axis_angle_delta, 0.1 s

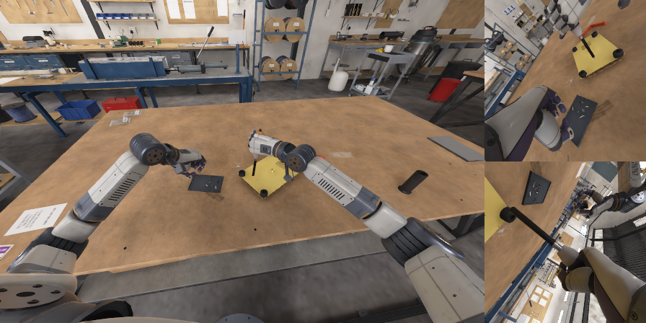R 683 80 217, 93 33 -13, -34 94 -2, 0, tips 35 64 103, 20 38 68, 5 37 68, -9 33 64, -22 31 61. L 525 280 127, 8 1 -100, -89 45 -7, 3, tips 17 -33 106, 18 -60 108, 6 -43 74, -10 -41 66, -21 -39 60. Base. Head 12 42. Camera 132 17 583, 73 15 -67, 20 -98 0

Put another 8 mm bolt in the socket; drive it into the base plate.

right position: 0.5 -0.6 -1.2; rotation: -0.50 -0.86 0.08 6.0; thumb: -0.1 0.2 -0.1; index: 0.2 0.9 -1.0; middle: 0.0 0.9 -1.0; ring: -0.1 1.0 -1.1; little: -0.1 1.0 -1.5
left position: 0.9 1.3 1.0; rotation: -0.06 0.30 0.95 11.5; thumb: 0.0 0.0 0.0; index: 0.0 0.0 0.0; middle: 0.0 0.0 0.0; ring: 0.0 0.0 0.0; little: 0.0 0.0 -0.1
base: 0.0 0.0 0.0
head: -0.1 0.0
